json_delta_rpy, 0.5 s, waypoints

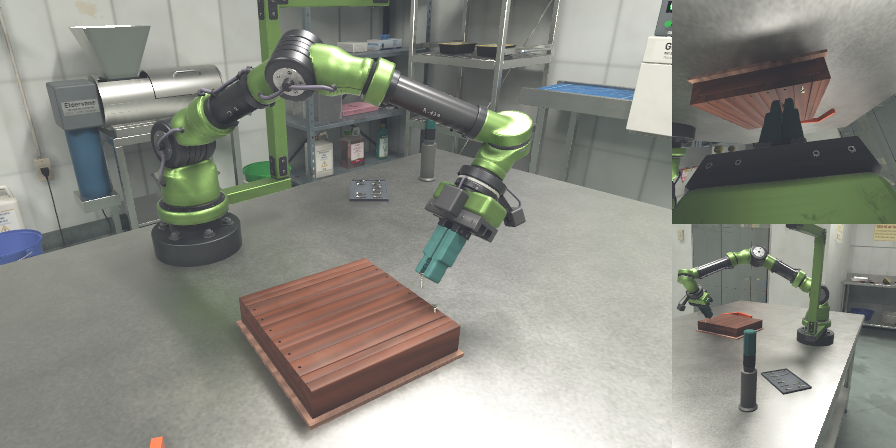R 465 152 93, -4 -62 -78, 99 -10 3, 6. Camera 847 -312 432, -72 56 -41, 62 78 -2

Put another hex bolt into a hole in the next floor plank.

{"arm": {"position": {"x": 5.5, "y": -3.3, "z": -4.1}, "rotation": {"roll": -1.1, "pitch": -0.2, "yaw": -1.5}, "grip": 0.00}}
